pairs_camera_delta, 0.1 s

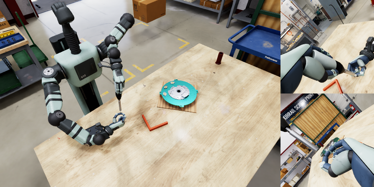R -119 119 1074, 14 -82 55, 99 6 -16, 0, tips 15 34 90, 17 45 91, 6 38 52, -9 36 47. L -124 -17 966, -3 83 55, -39 -52 76, 27, tips 14 -19 104, 21 -58 105, 6 -60 105, -8 -36 47. Base. Camera 983, -7 -69 -72

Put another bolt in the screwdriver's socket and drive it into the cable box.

R: position x=+0 y=+0 z=+0 rotation rx=-0.2 ry=+0.0 rz=+0.0 thumb thumb_x=+1 thumb_y=+10 thumb_z=-6 index index_x=+1 index_y=-9 index_z=-6 middle middle_x=+0 middle_y=+0 middle_z=+0 ring ring_x=+0 ring_y=+0 ring_z=+0 | L: position x=+0 y=-1 z=-1 grip=-15 thumb thumb_x=+3 thumb_y=-29 thumb_z=-11 index index_x=-2 index_y=+14 index_z=-4 middle middle_x=-1 middle_y=+15 middle_z=-6 ring ring_x=+0 ring_y=+0 ring_z=+0 | base forward=+0 left=+0 turn_left=+0.0
